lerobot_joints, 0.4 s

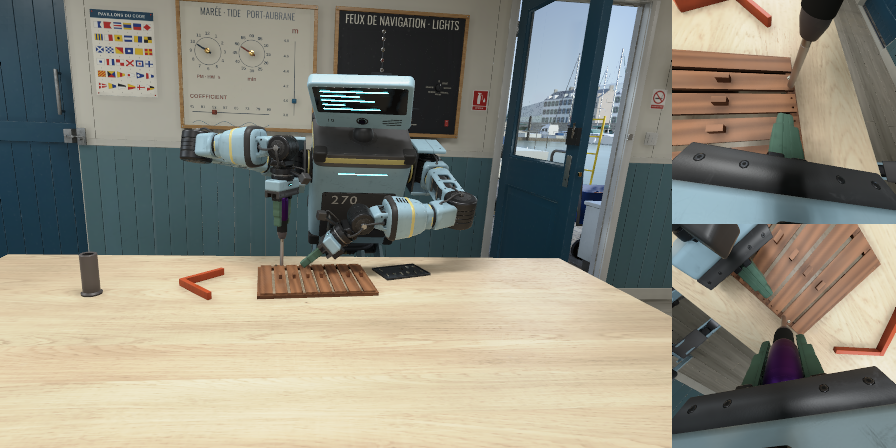R joints 145 62 -99 127 104 -92 5, 409 -267 911, 0 -1 -100, 87 -50 0, 34. L joints 108 6 -91 92 90 -41 159, 424 -198 789, -13 -73 -67, -98 18 -1, 0. Torso joints 305. Base. Camera 1620 -242 1194, -97 11 -23, 10 99 4
{"right_j1.pos": 145.1, "right_j2.pos": 61.7, "right_j3.pos": -99.2, "right_j4.pos": 127.2, "right_j5.pos": 103.8, "right_j6.pos": -92.3, "right_j7.pos": 5.0, "right_grip.pos": 31, "left_j1.pos": 108.1, "left_j2.pos": 6.3, "left_j3.pos": -91.5, "left_j4.pos": 92.0, "left_j5.pos": 90.0, "left_j6.pos": -41.1, "left_j7.pos": 158.7, "left_grip.pos": 0, "t1.pos": 305.2, "forward.pos": 0.0, "left.pos": 0.0, "turn_left.pos": 0.0}

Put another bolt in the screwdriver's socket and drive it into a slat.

{"right_j1.pos": 144.5, "right_j2.pos": 61.9, "right_j3.pos": -99.5, "right_j4.pos": 127.1, "right_j5.pos": 103.3, "right_j6.pos": -91.7, "right_j7.pos": 4.7, "right_grip.pos": 0, "left_j1.pos": 108.1, "left_j2.pos": 6.3, "left_j3.pos": -91.5, "left_j4.pos": 91.8, "left_j5.pos": 90.2, "left_j6.pos": -41.3, "left_j7.pos": 158.6, "left_grip.pos": 0, "t1.pos": 305.0, "forward.pos": 0.0, "left.pos": 0.0, "turn_left.pos": 0.0}
